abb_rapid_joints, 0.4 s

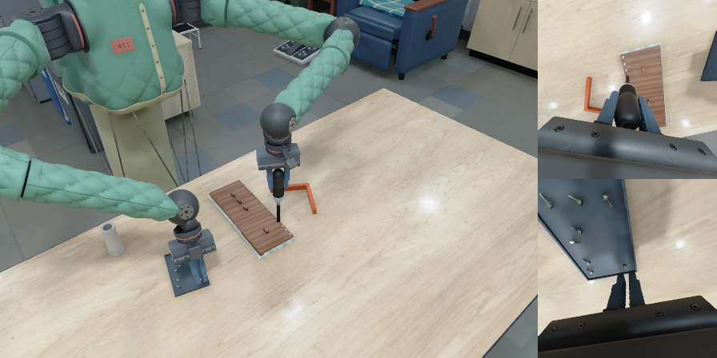R joints 92 40 -123 107 -124 59 -84, 780 -199 792, 36 -9 -93, 24 97 0, 7. L joints 81 37 -89 105 -99 87 38, 749 93 937, 0 0 -100, -51 -86 0, 32. Torso joints 705. Base. Camera 1422 -450 1693, -61 46 -65, 62 78 -2
T_ROB_R: MoveAbsJ [92.1,39.9,-122.8,106.9,-124.4,59.1,-83.7], vmax, fine, tool0;
T_ROB_R: g_MoveTo 7.3;
T_ROB_L: MoveAbsJ [80.5,37.5,-88.9,105.2,-98.9,87.3,37.7], vmax, fine, tool0;
T_ROB_L: g_MoveTo 32.4;
Set_torso [705.1];
Set_base [0.0,0.0,0.0];

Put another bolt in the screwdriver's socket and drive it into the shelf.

T_ROB_R: MoveAbsJ [91.8,39.8,-122.8,107.0,-125.2,59.5,-82.6], vmax, fine, tool0;
T_ROB_R: g_MoveTo 8.7;
T_ROB_L: MoveAbsJ [80.4,37.4,-89.0,105.1,-99.1,87.2,37.6], vmax, fine, tool0;
T_ROB_L: g_MoveTo 0.0;
Set_base [0.0,-0.1,0.0];
